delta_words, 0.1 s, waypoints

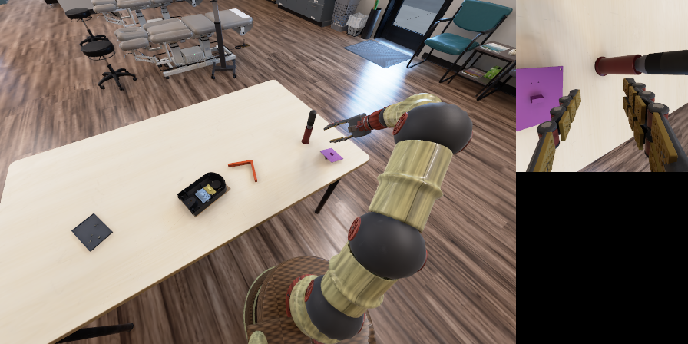R 372 658 717, -48 75 47, -36 -65 67, 58. Base. Camera 794, 0 81 59, 100 0 0

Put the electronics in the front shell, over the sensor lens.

R right 13 down 12 near 6 tipaway 1 ccw 19 tipright 13 close 3 B500500500
